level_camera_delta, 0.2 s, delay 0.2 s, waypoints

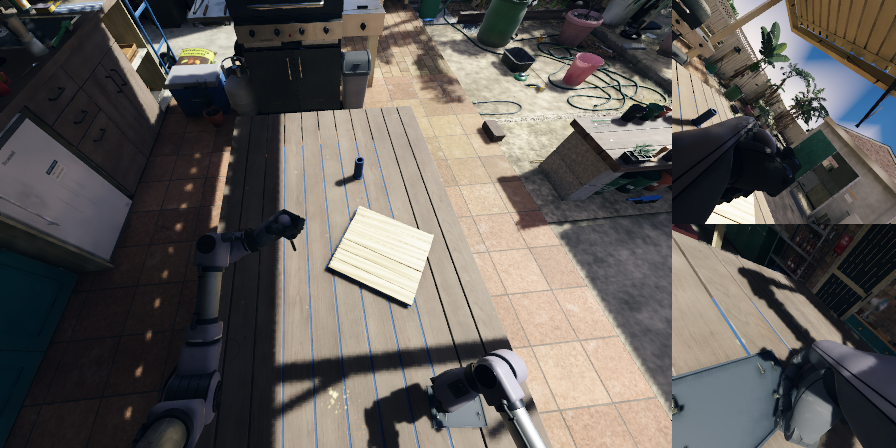R 301 835 -78, 0 100 0, -86 0 -50, 0, tips 16 41 107, 21 53 108, 5 45 62, -12 43 56, -28 40 51. L -74 539 291, 93 -11 -35, -34 7 -94, 0, tips 35 -62 103, 21 -36 70, 5 -36 69, -11 -32 63, -26 -32 57. Base. Head 0 60. Camera 1605, 0 87 50, 100 0 0

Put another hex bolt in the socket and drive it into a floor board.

R500496500500500500500t500502500i500497499m500499502r500499502l500499501 L499499500500501501500t499499500i499492487m503492489r501487491l500491490 B500500500
